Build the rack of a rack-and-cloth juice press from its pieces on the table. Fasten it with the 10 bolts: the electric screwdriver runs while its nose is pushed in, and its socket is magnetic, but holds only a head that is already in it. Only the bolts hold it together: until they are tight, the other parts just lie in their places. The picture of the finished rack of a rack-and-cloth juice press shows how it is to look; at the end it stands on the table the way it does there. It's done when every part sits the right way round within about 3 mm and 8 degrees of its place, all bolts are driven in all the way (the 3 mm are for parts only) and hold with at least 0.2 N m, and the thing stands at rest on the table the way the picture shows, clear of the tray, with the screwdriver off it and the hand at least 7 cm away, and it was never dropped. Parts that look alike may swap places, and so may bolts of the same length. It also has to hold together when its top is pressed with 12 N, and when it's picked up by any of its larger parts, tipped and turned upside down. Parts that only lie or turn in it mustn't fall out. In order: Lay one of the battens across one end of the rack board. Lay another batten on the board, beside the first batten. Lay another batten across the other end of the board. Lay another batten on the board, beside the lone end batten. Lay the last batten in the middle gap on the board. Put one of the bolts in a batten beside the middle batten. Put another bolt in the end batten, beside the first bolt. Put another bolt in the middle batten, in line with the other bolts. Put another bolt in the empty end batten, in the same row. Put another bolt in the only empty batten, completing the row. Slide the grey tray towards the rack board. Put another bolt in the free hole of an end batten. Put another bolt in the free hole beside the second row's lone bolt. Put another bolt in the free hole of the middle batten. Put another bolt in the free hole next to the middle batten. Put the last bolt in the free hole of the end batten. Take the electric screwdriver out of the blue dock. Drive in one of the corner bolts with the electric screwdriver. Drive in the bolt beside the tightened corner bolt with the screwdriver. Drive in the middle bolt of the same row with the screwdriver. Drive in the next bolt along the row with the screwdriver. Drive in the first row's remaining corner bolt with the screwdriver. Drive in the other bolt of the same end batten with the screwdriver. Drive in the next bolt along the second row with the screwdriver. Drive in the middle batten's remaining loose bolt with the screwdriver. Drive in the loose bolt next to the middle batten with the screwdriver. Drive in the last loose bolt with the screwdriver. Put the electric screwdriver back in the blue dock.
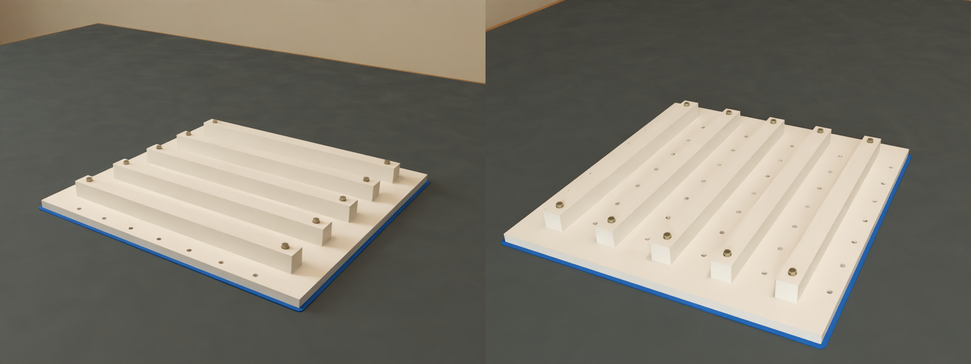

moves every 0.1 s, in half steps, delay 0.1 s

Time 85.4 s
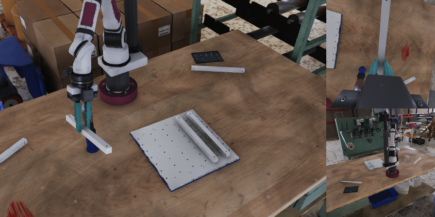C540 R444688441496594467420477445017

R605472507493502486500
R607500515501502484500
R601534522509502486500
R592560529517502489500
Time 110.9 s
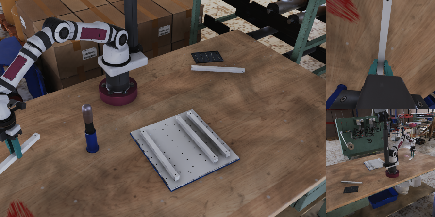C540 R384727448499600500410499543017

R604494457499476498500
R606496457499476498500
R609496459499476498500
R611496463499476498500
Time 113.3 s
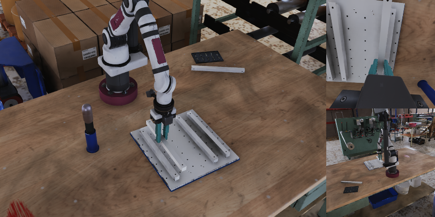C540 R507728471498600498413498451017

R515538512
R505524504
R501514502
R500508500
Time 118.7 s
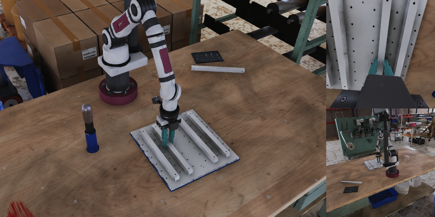C540 R511738475500600499413500450017

hold
R500498500
R500488500
R500474500
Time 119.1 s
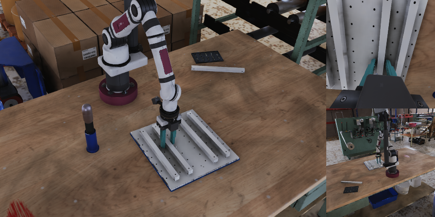C540 R511738475500600499413500450030

R503456505500498500500
R508446520
R522454552501492502500
R532470580501488502500
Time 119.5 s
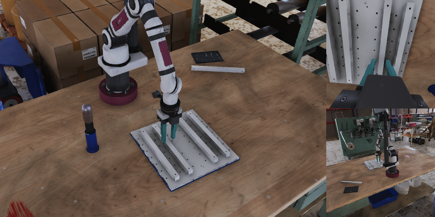C540 R512730477500600499414500449030

R542484598502482499500
R544492603502478499500
R546494607502476499500
R544494608503476501500
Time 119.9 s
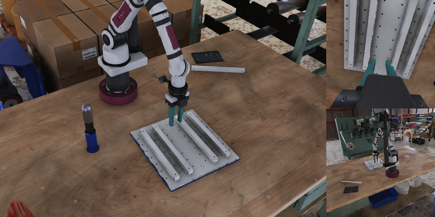C540 R520726495500600498420499440030

R544494610504476500500
R544496608504476498500
R546498607504476498500
R547498604504476498500
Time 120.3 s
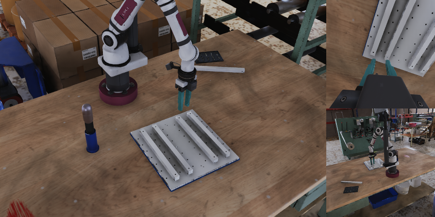C540 R529725517500600498431498427030

R549496603504476500500
R552498601504476500500
R552500601504476498500
R549504603504474498500
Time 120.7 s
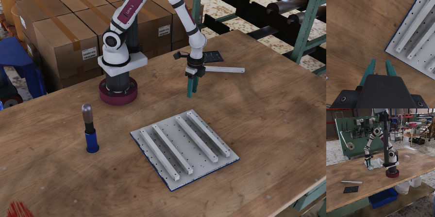C540 R539724537500600498445498417030

R546506602504474498500
R543506601504476498500
R543506604504476498500
R544506608502476499500
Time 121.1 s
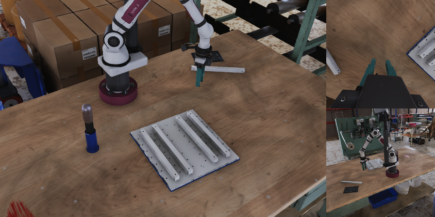C540 R548725558500600498460499408030

R545506609503476501500
R545504609504476500500
R546506607504474498500
R545508605504476498500
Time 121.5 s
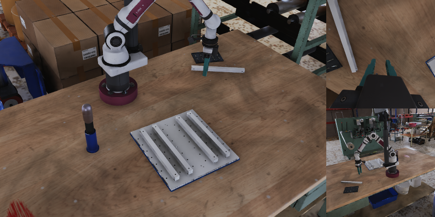C540 R557726579500600498476498403030

R543510606504478498500
R542512602504482498500
R536526583502486499500
R527538560502492499500
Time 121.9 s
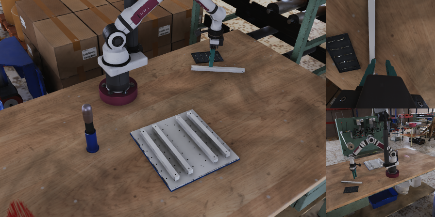C540 R566727600500600499491499400030

R515538533
R506532515
R502520504
R502510499
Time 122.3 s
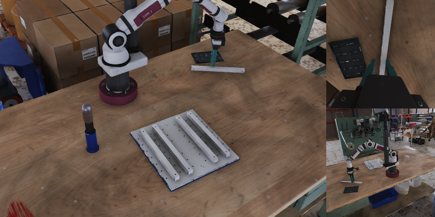C540 R569734608500600499495499400030

hold
hold
hold
hold
hold
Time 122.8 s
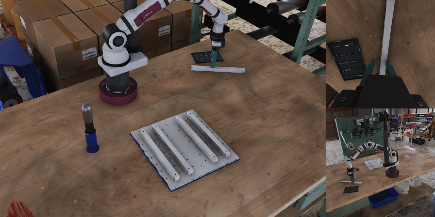C540 R570735608500600500494500400030

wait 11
R501502502
R501506502
R501510502
R500510500
R499508498
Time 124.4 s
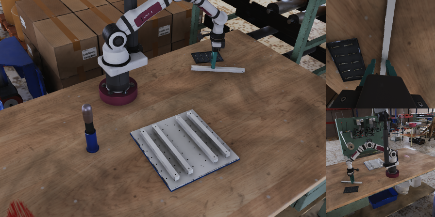C540 R570736609500600500495500400030

R500506496
R500508491
R499510489
R500512487
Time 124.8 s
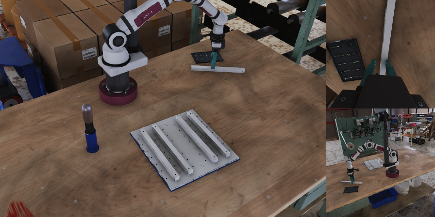C540 R570737608500600500494500400030

R499516485
R499520485
R499520489
R500516491
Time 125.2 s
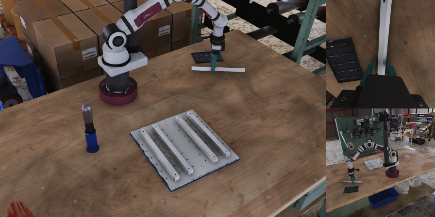C540 R570739605500600499494499400030

R500506491
R500504491
hold
hold
